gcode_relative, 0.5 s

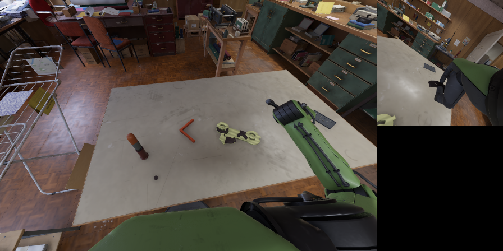R 437 -511 1012, 14 -33 -94, 23 -91 35, 3, tips 18 34 106, 18 60 107, 7 45 64, -10 43 57. Base. Head -5 54. Camera 123 -7 1467, 59 -5 -81, -9 -100 0

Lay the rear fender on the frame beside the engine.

G91 G1 X8.4 Y-28.6 Z-34.5 A8.2 B-4.7 C-16.8 S0.0
